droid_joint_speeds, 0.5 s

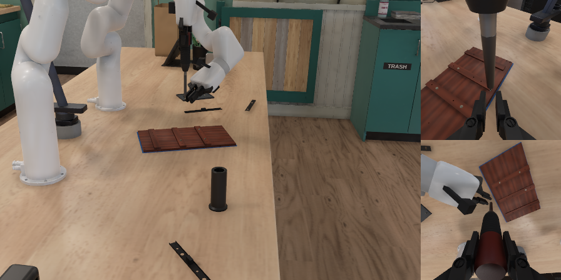R joints 30 19 29 78 -8 85 66, 403 118 330, -1 1 -100, -14 -99 -1, 34. L joints 21 26 -20 115 49 92 26, 422 146 120, -55 -67 -50, -77 64 -1, 14. Camera 629 -1479 593, -8 93 -37, 100 9 2

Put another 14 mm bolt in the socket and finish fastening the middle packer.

[-0.03, -0.08, 0.00, 0.10, 0.04, -0.03, -0.02, 1.00, -0.11, -0.09, -0.16, 0.05, -0.18, -0.10, -0.47, 0.88]
